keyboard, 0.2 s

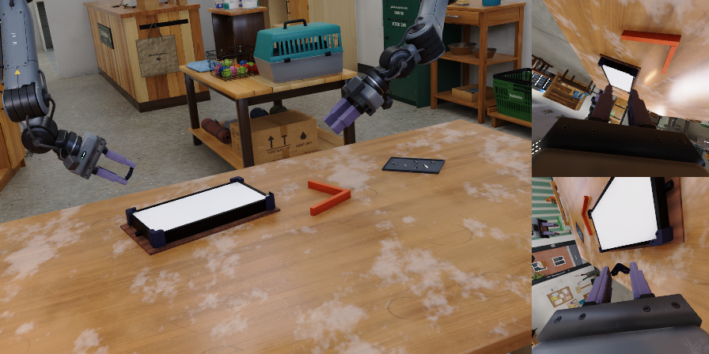R -375 459 1363, 77 59 24, -54 80 -25, 34. L 125 411 1440, -77 62 -13, 36 26 -90, 30. Base. Camera 583, -3 35 94, 100 10 0

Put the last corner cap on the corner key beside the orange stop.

R> d42 r13 w6 i5 e1 l6 x2 L> a33 r8 s3 k1 q3 j6
